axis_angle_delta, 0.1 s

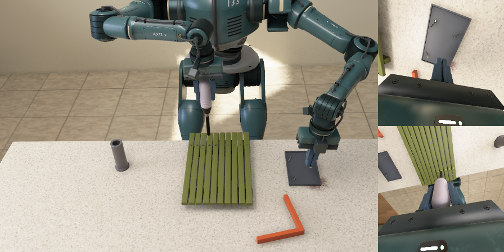R 421 -17 247, 0 0 -100, 3 -100 0, 34. L 509 295 62, 0 -13 -99, -10 99 -13, 2. Base. Camera 1444 103 988, -76 -13 -64, -10 99 -9

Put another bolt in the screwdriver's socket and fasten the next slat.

right position: 0.0 0.0 0.1; gripper: 0.0
left position: -0.6 -0.7 0.0; rotation: -0.27 0.18 0.95 16.4; gripper: 0.0
